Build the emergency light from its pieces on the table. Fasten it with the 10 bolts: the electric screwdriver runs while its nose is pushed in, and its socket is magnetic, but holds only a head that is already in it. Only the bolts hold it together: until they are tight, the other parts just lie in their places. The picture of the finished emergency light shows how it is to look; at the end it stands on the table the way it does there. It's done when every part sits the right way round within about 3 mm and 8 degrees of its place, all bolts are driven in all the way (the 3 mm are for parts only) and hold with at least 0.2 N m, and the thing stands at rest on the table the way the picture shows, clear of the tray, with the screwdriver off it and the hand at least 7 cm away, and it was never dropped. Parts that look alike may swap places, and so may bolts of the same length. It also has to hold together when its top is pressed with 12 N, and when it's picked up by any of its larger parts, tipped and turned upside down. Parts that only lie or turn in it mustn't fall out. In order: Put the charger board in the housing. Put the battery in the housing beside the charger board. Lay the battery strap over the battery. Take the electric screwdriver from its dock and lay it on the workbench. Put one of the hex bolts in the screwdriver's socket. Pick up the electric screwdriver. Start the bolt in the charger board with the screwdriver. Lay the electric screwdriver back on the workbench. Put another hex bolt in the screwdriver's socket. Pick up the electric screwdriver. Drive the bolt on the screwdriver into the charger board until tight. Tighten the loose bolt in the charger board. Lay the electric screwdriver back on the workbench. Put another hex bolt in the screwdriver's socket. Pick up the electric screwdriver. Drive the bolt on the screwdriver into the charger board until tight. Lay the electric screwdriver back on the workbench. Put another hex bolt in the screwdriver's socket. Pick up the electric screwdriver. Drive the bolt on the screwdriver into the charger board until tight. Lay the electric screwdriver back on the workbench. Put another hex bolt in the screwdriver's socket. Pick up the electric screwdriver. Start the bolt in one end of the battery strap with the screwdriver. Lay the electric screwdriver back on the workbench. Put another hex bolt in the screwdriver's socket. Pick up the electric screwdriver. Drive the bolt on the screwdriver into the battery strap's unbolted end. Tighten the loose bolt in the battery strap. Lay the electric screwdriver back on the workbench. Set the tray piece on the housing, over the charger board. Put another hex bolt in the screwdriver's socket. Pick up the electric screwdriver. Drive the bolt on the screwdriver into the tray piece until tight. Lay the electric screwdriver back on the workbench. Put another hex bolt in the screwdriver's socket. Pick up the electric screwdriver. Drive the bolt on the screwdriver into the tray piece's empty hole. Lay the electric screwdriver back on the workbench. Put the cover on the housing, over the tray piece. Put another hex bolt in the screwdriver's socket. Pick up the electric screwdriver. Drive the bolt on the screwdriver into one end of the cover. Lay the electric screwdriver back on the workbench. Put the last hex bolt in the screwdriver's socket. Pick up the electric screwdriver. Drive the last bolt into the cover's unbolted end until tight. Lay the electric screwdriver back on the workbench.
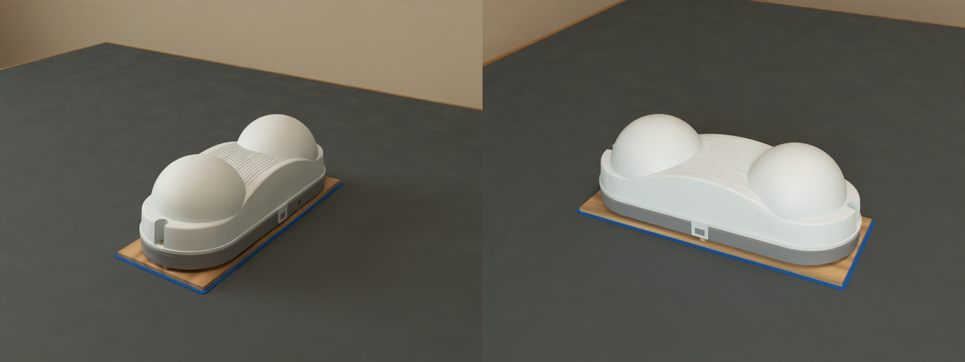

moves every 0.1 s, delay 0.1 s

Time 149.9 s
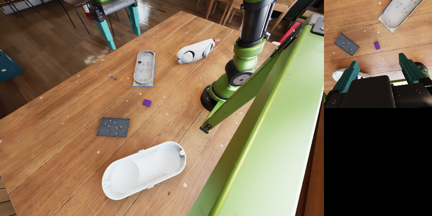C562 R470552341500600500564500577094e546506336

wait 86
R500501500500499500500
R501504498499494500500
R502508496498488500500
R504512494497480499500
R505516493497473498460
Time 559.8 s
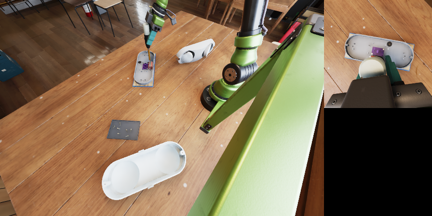C562 R479590403455588484467500594034e559509366

R491504502
R493507502
R496508501
R499507500
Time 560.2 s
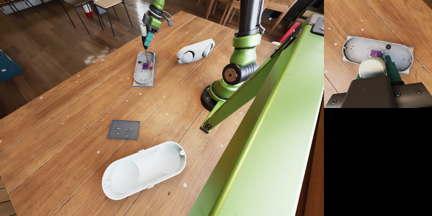C562 R475592404455588484466500594034e557511368

R500505500
hold
hold
hold
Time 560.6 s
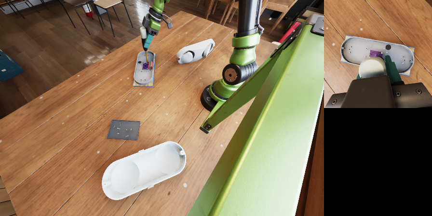C562 R475595404455588484467500594034e556512369

hold
hold
hold
hold
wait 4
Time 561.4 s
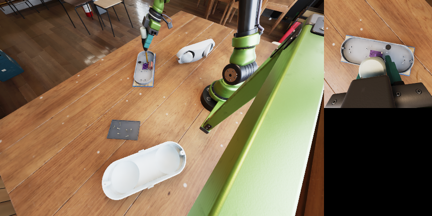C562 R475595404455588484467500594034e556512369

hold
hold
hold
hold
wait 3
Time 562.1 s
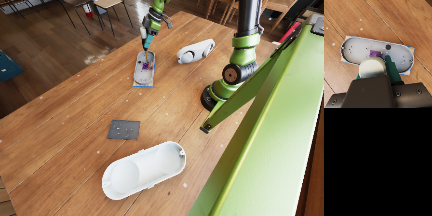C562 R475595404455588484467500594034e556512369

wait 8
R500500500
R500501501
R500502500
R500502500
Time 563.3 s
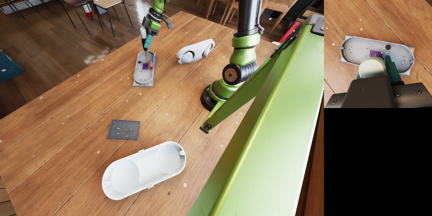C562 R475595404455588484467500594034e556512369

R500502500
R501501500
R501501500
R500502500
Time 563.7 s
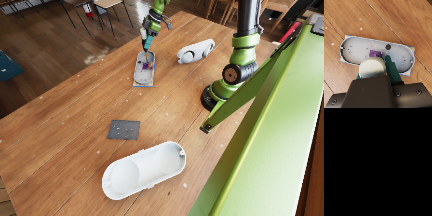C562 R475596404455588484467500594034e556512370

R500502500
R500502500
R500502500
R500502500
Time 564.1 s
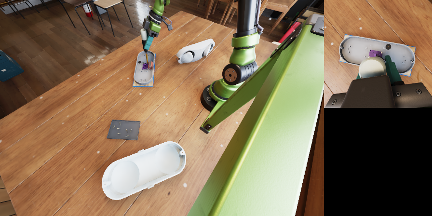C562 R475597404455588484467500594034e556513370

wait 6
R500501500
R500502500
R500503501
hold
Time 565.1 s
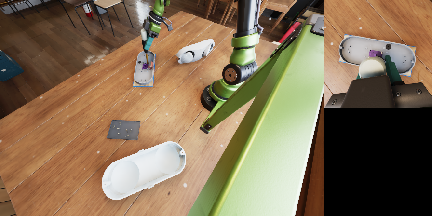C562 R475598404455588484467500594034e556513370

hold
R500503500
hold
hold
hold
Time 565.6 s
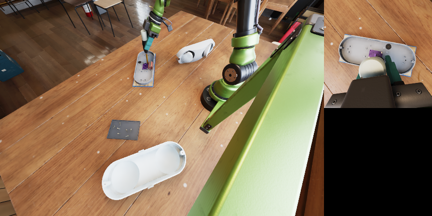C562 R475598404455588484467500594034e556513371

hold
hold
hold
R501503500
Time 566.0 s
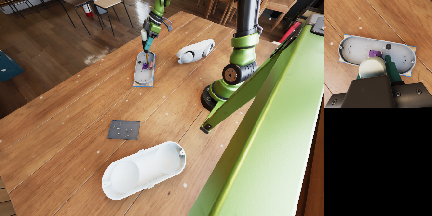C562 R475598404455588484467500594034e556513371

hold
R500503500
hold
hold
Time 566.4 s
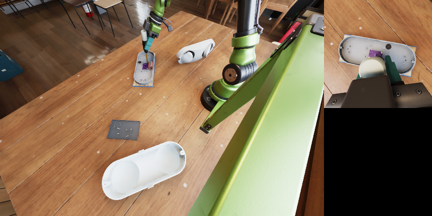C562 R475598404455588484467500594034e556513371

hold
hold
hold
hold
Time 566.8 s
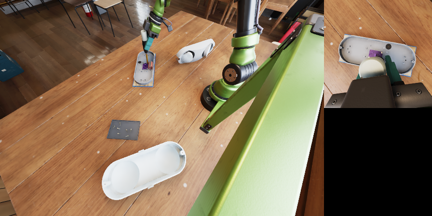C562 R475598404455588484467500594034e556513371

hold
hold
hold
hold
R500502500
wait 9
R500503501
R500504501
hold
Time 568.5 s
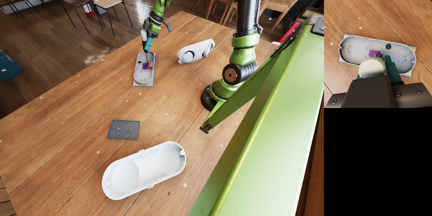C562 R475598404455588484467500594034e556513371

R500504500
hold
hold
R500504500
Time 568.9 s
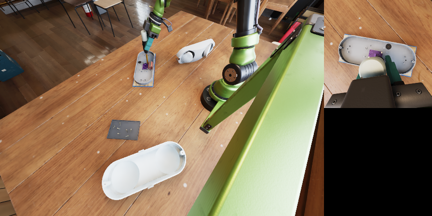C562 R475599404455588484467500594034e555513371

hold
hold
R500504500
hold
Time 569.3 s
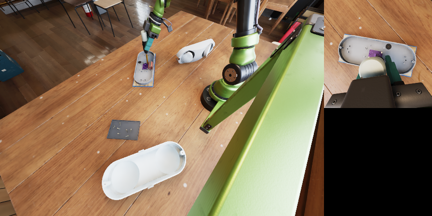C562 R475599404455588484467500594034e555513371

R500504500
hold
R500504500
hold
